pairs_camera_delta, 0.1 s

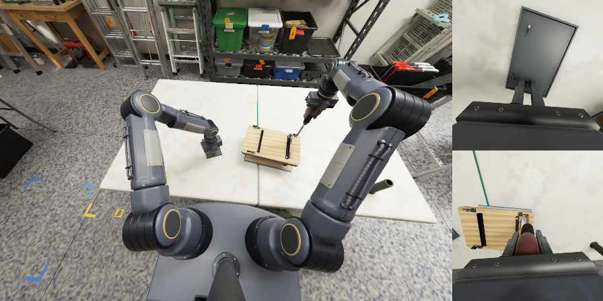R 405 -167 724, -1 52 86, 99 9 -5, 35. L -79 13 908, 0 53 85, 89 -39 24, 13. Base. Camera 797, 0 -52 -85

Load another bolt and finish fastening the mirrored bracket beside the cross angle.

R: position x=+0 y=+1 z=+2 rotation rx=-0.4 ry=-0.1 rz=+0.1 grip=-34 | L: position x=+0 y=+0 z=+0 rotation rx=+0.0 ry=-0.1 rz=-0.1 | base forward=+0 left=+0 turn_left=+0.0
